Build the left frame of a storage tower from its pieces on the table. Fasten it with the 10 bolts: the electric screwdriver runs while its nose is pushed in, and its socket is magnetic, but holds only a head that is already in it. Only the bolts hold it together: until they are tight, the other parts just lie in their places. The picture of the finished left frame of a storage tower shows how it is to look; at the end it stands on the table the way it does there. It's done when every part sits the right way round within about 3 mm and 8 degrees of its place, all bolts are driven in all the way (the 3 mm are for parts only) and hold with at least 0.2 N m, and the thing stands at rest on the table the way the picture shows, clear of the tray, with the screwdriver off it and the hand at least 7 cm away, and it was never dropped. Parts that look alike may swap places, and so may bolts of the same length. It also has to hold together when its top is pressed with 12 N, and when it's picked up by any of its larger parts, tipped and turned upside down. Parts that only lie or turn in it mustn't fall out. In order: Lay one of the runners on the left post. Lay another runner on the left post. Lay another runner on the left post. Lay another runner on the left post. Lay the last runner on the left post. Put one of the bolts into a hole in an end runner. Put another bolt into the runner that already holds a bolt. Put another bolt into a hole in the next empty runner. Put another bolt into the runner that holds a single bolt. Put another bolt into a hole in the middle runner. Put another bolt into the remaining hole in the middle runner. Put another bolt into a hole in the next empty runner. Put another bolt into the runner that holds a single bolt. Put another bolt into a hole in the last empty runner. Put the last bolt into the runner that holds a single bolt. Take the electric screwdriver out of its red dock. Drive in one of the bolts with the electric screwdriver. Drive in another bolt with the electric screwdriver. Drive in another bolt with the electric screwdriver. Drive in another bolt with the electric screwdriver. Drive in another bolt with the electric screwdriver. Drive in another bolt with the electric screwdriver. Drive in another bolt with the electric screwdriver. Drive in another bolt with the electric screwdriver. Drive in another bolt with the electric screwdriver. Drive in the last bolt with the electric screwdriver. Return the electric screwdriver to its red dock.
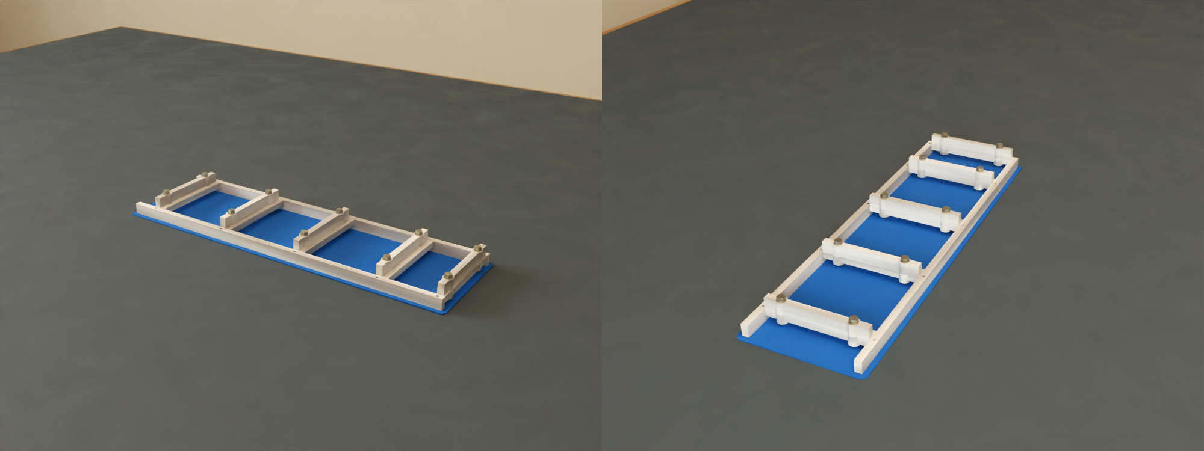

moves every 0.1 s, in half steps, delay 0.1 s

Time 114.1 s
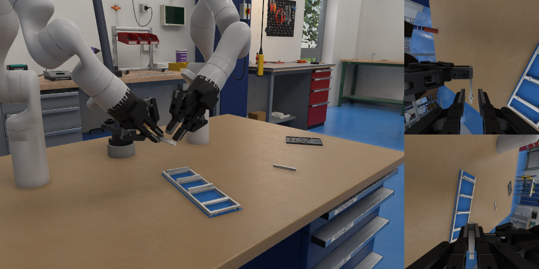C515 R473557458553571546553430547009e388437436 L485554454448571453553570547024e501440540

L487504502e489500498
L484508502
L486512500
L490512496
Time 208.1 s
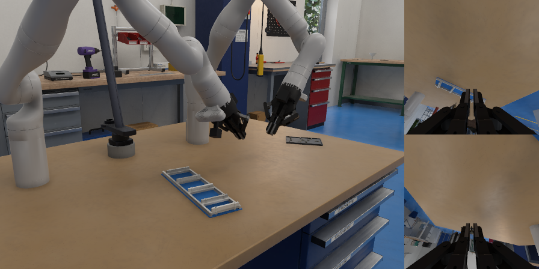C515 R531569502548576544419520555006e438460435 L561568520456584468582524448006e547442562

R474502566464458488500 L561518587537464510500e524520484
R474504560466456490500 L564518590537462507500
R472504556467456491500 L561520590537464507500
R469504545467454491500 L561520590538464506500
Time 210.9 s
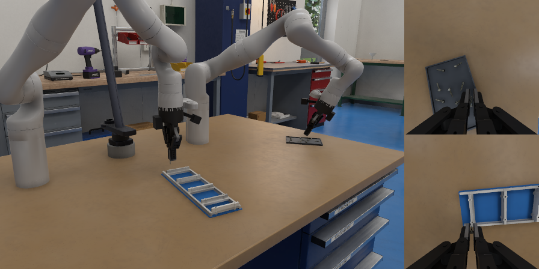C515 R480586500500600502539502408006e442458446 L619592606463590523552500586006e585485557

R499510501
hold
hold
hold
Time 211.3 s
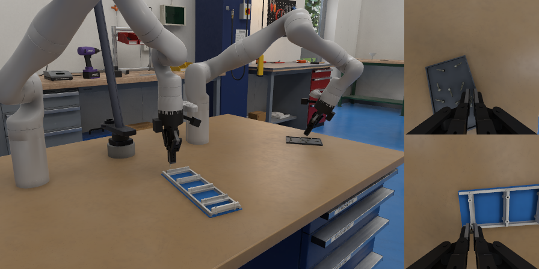C515 R480588500500600502540502408006e443459446 L619592606463590522552500586006e585485557

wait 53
R500502500
R501508499
R500512497499500501500
R499510499
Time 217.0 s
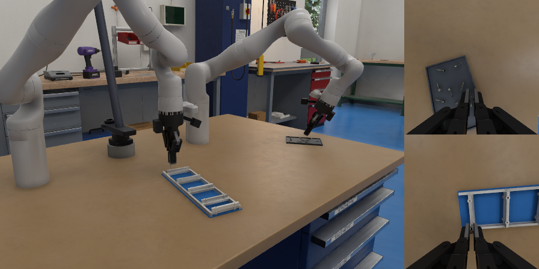C515 R480589500500600502540502408006e444459446 L619592606463590523552500586006e585485557

R500508500
R500508500
R499506501
R499504501
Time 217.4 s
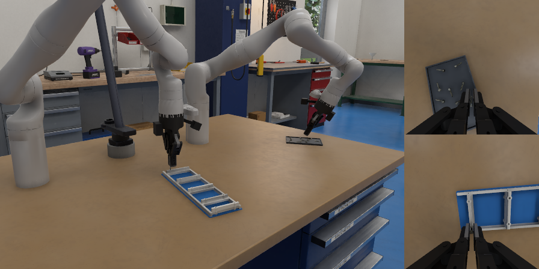C515 R480590499499600501539501408006e445461446 L619592606463590522552500586006e585485557

R499504501
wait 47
R499502501
R499500501
R499498501
hold
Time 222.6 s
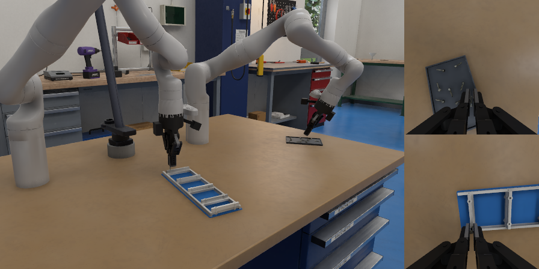C515 R480590500499600501540501408006e445461447 L619592606463590522552500586006e585485557

hold
R500502500
R500504500
R500506500
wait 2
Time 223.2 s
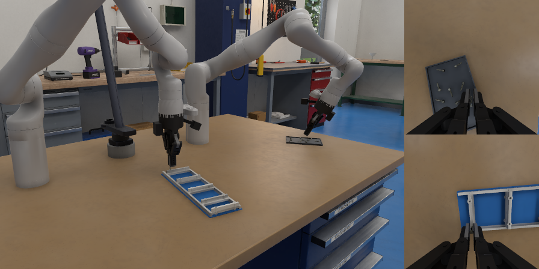C515 R480590500499600501540501408006e445461447 L619592606463590522552500586006e585485557

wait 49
R500502500
R497498500
R499498499
hold
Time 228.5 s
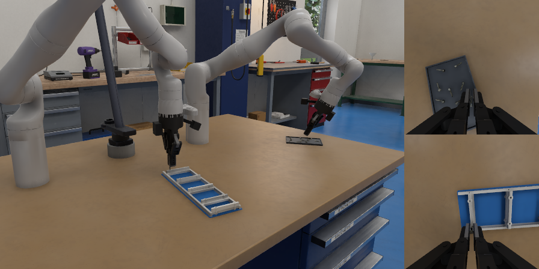C515 R479590500499600501540501408006e445461447 L619592606463590522552500586006e585485557

R500502497
hold
R500504500
R500504500
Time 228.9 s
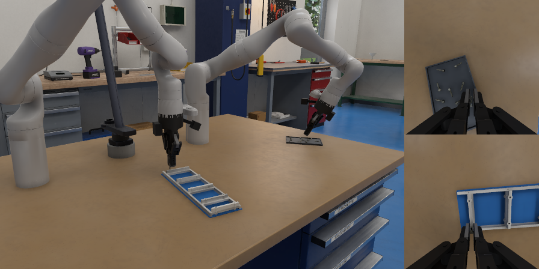C515 R480590499499600501540501408006e445460446 L619592606463590522552500586006e585485557

R500504500
hold
hold
hold
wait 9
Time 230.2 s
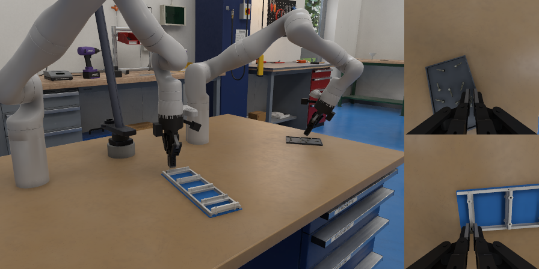C515 R480591499499600501540501408006e445461447 L619592606463590522552500586006e585485557

hold
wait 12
R500502500
R500504500
R500506500
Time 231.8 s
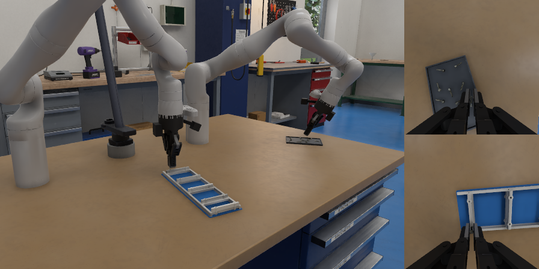C515 R480591499499600501540501408006e445461447 L619592606463590522552500586006e585485557

R500508500
hold
R499504501
R500504500
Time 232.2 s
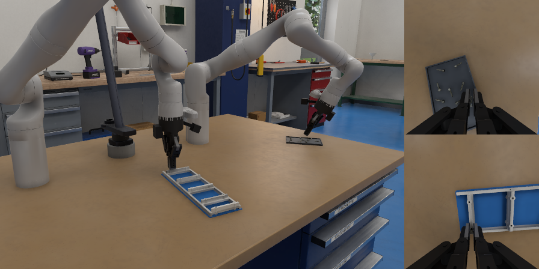C515 R480592499499600501540501408006e446462447 L619592606463590522552500586006e585485557

R500504500
hold
hold
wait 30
R499504499500504500500
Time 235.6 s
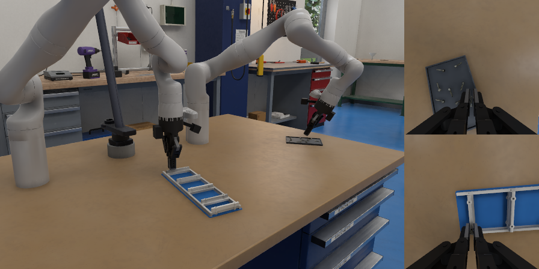C515 R480593500499600501540501408006e446462447 L619592606463590522552500586006e585485557

R500504497500516500500
R500504497500532500500
R501504496500546500500
R501504496500556500500
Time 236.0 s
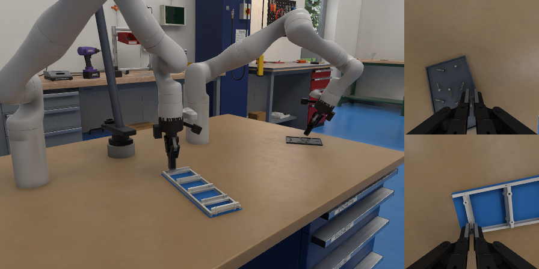C515 R480593499500600501524501403006e446461448 L619592606463590522552500586006e585485557

R501504496500560500500e495480531
R501506496500562500500
R500506494500562500500
R500506494500560500500
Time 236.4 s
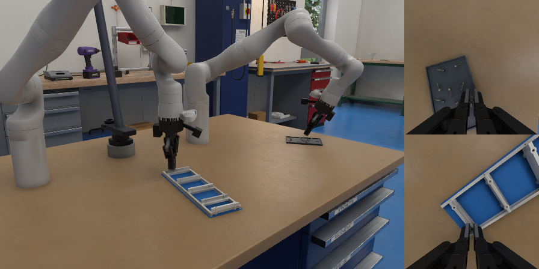C515 R480593498500600502481502402006e444457453 L619592606463590522552500586006e585485557

R498506496499560499500
R498506496499562499500
R498506496500562500500
R498506496500562500500
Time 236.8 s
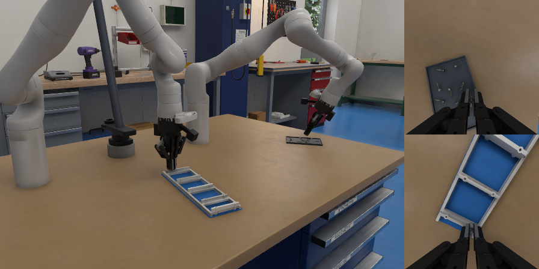C515 R479593497501600502440502420006e443453459 L619592606463590522552500586006e585485557

R496506496497562500500
R496504496497560500500
R496504496500560500500
R496504496500562500500
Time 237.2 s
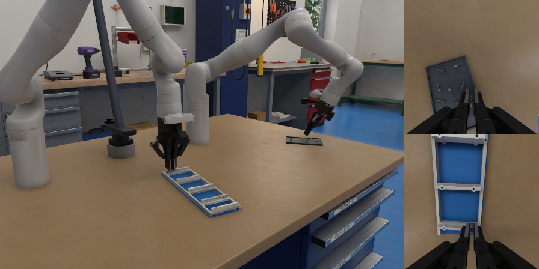C515 R478593496501600501411501454006e441450465 L619592606463590522552500586006e585485557

R496504496499562501500
R496504496499560501500
R494504497500560500500
R494504497500562500500
